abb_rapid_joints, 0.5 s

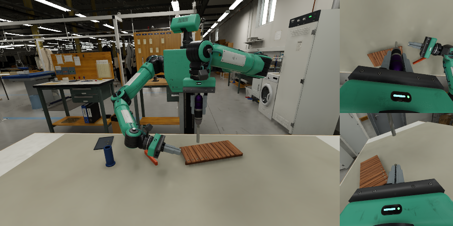R joints 60 22 -75 58 -35 54 -89, 702 17 115, -2 97 -26, 100 -1 -9, 2. L joints 90 19 -77 67 84 -102 46, 719 102 311, 0 0 -100, -3 -100 0, 29. Torso joints 648. Base. Camera 1316 118 515, -92 -20 -33, -19 98 -4
T_ROB_R: MoveAbsJ [59.7,21.7,-75.5,58.4,-34.9,53.6,-89.2], vmax, fine, tool0;
T_ROB_R: g_MoveTo 1.8;
T_ROB_L: MoveAbsJ [89.7,18.5,-77.0,67.2,84.4,-101.5,46.3], vmax, fine, tool0;
T_ROB_L: g_MoveTo 29.3;
Set_torso [647.8];
Set_base [0.0,0.0,0.0];

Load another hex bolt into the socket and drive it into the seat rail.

T_ROB_R: MoveAbsJ [58.2,12.4,-71.2,51.7,-34.6,50.9,-96.3], vmax, fine, tool0;
T_ROB_R: g_MoveTo 2.8;
T_ROB_L: MoveAbsJ [89.8,18.5,-76.9,67.1,84.5,-101.6,46.4], vmax, fine, tool0;
T_ROB_L: g_MoveTo 0.3;
Set_base [0.0,0.1,0.0];
